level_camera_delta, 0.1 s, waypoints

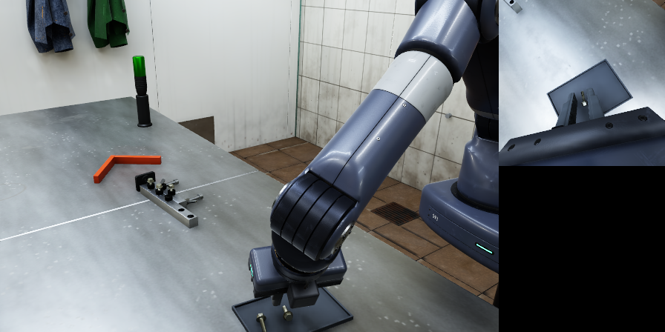R 52 417 520, -5 85 52, 98 -5 18, 21. Base. Camera 1218, 0 39 92, 100 0 0

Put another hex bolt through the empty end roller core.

R502498489529502509500 B500501500
